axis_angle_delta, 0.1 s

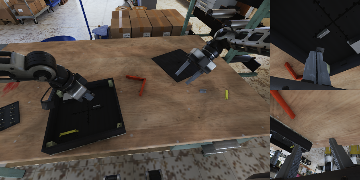R 473 -264 915, -22 63 -74, -49 -73 -47, 54. L 417 155 897, 22 -25 -94, 72 69 -1, 0. Base. Head -5 50. Camera 116 -7 1276, 64 -6 -76, -10 -100 0

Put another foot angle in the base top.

right position: 0.9 -5.2 -0.3; rotation: -0.84 -0.46 0.29 12.0
left position: -0.1 3.4 -1.1; rotation: 0.50 0.19 -0.84 16.6; gripper: 0.0
base: 0.0 0.0 0.0
head: 0.1 -0.1
